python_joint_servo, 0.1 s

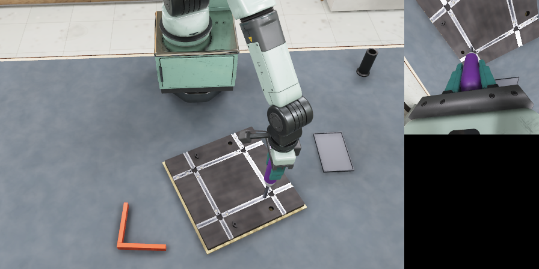R joints -19 44 6 94 -7 43 -63, 480 182 181, 0 -1 -100, -100 -4 0, 34. Camera 1001 -31 1071, -58 3 -81, 5 100 0
arm.servo_j([-0.339, 0.766, 0.112, 1.639, -0.117, 0.747, -1.105])
arm.gripper.move(0.034)

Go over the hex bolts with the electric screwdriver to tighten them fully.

arm.servo_j([-0.340, 0.769, 0.111, 1.646, -0.117, 0.732, -1.103])
arm.gripper.move(0.025)
